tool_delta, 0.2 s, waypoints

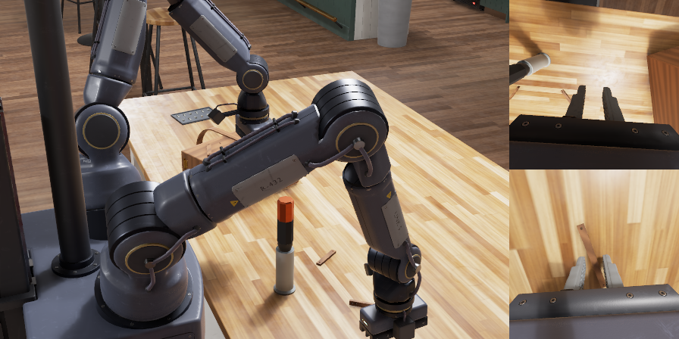R 244 880 1025, 7 100 5, 93 -9 37, 26. L -6 700 1442, 1 100 0, -35 0 94, 26. Base. Camera 1673, 0 44 90, 100 1 0

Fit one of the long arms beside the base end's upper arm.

R500498522510500472500 L500500500501500500500 B500500500
